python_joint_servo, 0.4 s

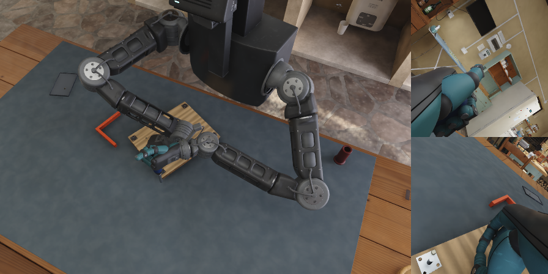R joints 88 18 -121 121 -110 103 -1, 338 -120 47, 1 -3 -100, 32 -95 3, 0, tips 17 38 106, 20 51 107, 6 44 67, -10 41 59. L joints 46 41 -69 132 -25 -42 167, 463 -58 347, 24 -97 8, -97 -25 -6, 0, tips 55 -100 78, 22 -32 64, 5 -31 65, -11 -29 63. Torso joints 312. Base. Camera 742 409 1172, -44 -32 -84, -59 81 0
right.servo_j([1.543, 0.323, -2.111, 2.111, -1.912, 1.797, -0.019])
right.gripper.move(0.000)
right.move_thumb(0.017, 0.038, 0.106)
right.move_index(0.020, 0.051, 0.107)
right.move_middle(0.006, 0.044, 0.067)
right.move_ring(-0.010, 0.041, 0.059)
left.servo_j([0.795, 0.724, -1.201, 2.306, -0.439, -0.733, 2.911])
left.gripper.move(0.000)
left.move_thumb(0.055, -0.100, 0.078)
left.move_index(0.022, -0.032, 0.064)
left.move_middle(0.005, -0.031, 0.065)
left.move_ring(-0.011, -0.029, 0.063)
torso.move(0.312)
base.move(0.000, 0.000, 0.000)

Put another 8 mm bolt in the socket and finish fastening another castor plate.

right.servo_j([1.535, 0.406, -2.065, 2.119, -1.887, 1.737, 0.018])
right.move_thumb(0.018, 0.040, 0.106)
right.move_index(0.019, 0.049, 0.106)
right.move_middle(0.006, 0.044, 0.068)
left.servo_j([0.802, 0.725, -1.204, 2.307, -0.426, -0.735, 2.904])
left.move_index(0.022, -0.035, 0.062)
left.move_middle(0.005, -0.035, 0.060)
left.move_ring(-0.011, -0.031, 0.060)
